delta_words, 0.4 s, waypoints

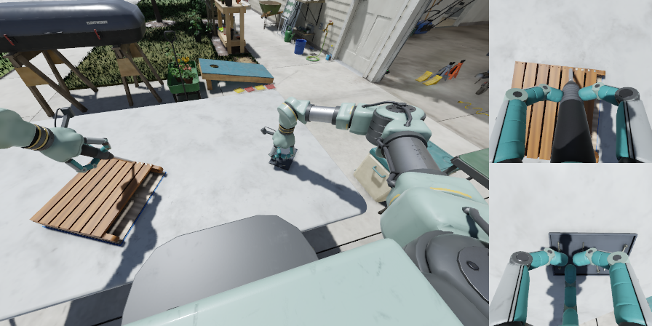R 163 562 501, 0 100 0, 84 0 54, 10, tips 0 -13 132, 11 6 133, -11 6 133. L -483 402 370, 5 87 50, 90 -25 35, 27, tips 0 22 133, 16 -11 132, -21 -11 132. Base. Head -15 50. Camera 1354, 0 77 63, 100 0 0

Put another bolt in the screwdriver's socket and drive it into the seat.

R right 0 close 1t500500500i500500500m501500500 L right 3 up 11 away 30 tipnear 12 tipleft 1 close 14t500483487i483513487m517511489 B500500500 E501500
